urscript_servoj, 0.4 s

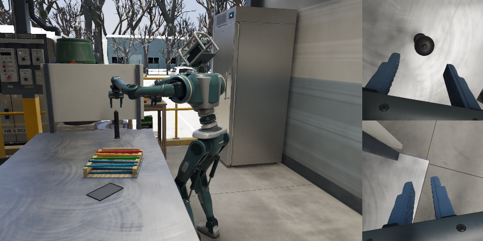R joints 104 21 -119 71 -90 63 65, 637 -156 992, 36 -10 -93, -22 -97 1, 24. L joints 83 26 -65 49 -107 88 -10, 663 236 1028, 21 -12 -97, -50 -86 0, 62. Torso joints 427. Base. Camera -985 1532 1387, 60 -77 -22, -79 -61 1
servoj([1.8165, 0.3620, -2.0686, 1.2375, -1.5739, 1.0968, 1.1274]) # right
rq_move(199) # right
servoj([1.4447, 0.4451, -1.1360, 0.8611, -1.8689, 1.5379, -0.1703]) # left
rq_move(111) # left
set_torso([0.427])
set_base([0.000, 0.000, 0.0000])

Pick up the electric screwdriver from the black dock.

servoj([1.4239, 0.4139, -1.1456, 0.8052, -1.8791, 1.4944, -0.1872]) # left
